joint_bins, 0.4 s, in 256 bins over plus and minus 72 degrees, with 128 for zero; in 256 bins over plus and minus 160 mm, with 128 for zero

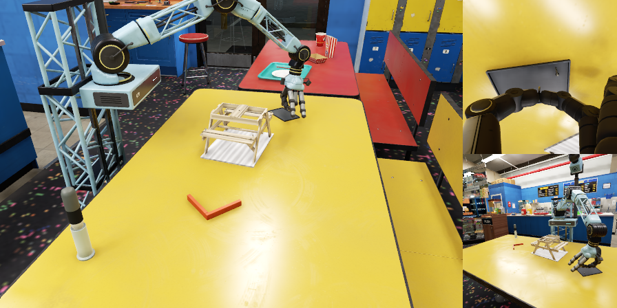R joints -31 64 -3 65 1 61 92, 768 380 38, -14 -12 -98, 45 -89 5, 0, tips 0 -13 158, 30 115 165, 0 9 160, -30 116 164. Torso joints 510. Base. Camera 729 -1325 729, -13 86 -49, 99 14 -1

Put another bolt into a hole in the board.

125 126 124 129 118 150 117 0 128 128 128 128 127 129 128 128 128 128 126 129 128 128 128 128
